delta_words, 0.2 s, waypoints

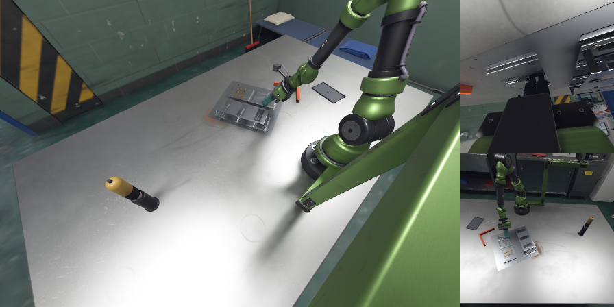R 174 503 612, -49 82 30, -54 -1 -84, 6. Camera 531, 0 85 52, 100 0 0

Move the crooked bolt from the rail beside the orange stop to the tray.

R down 1 ccw 1 close 1
